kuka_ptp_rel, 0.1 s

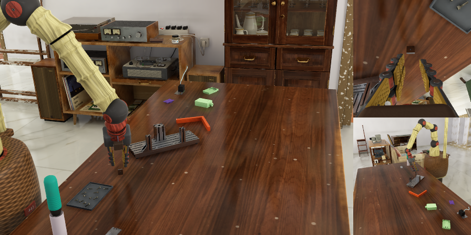R joints -14 7 52 90 38 46 44, 444 228 61, -23 40 -89, -87 -49 1, 30. Torso joints 168. Base. Camera 1079 -1019 809, -28 88 -39, 96 29 -4

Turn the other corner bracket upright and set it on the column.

PTP_REL {A1 -3.92, A2 -0.12, A3 -1.32, A4 1.48, A5 -8.94, A6 -3.53, A7 11.21}
SET_torso({t1 4.1})
